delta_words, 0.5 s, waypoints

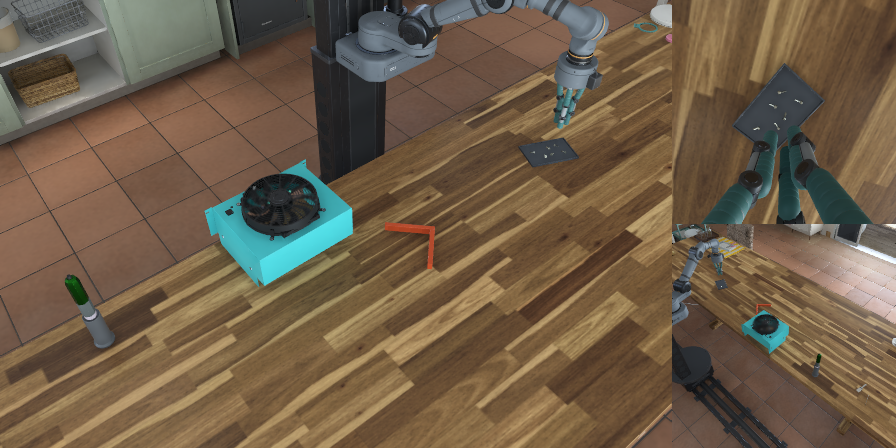R 600 1082 1414, 0 100 0, 99 0 13, 15. Base. Camera 1205, -3 72 69, 100 4 0

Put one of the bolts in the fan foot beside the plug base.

R right 15 down 67 away 20 ccw 34 B500500500
